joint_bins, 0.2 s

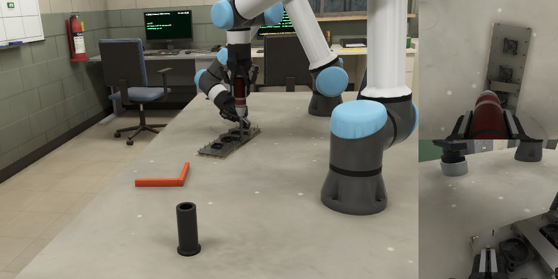R joints 1 26 117 90 56 23, 379 -144 36, -66 56 -50, 64 77 0, 2. L joints 37 4 109 113 90 -63, 373 19 193, 0 0 -100, 98 -18 0, 36. Camera 209 1367 463, 19 -93 -31, -98 -18 -5

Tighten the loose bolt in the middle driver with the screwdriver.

128 128 128 128 128 128 2 128 128 128 128 128 128 80
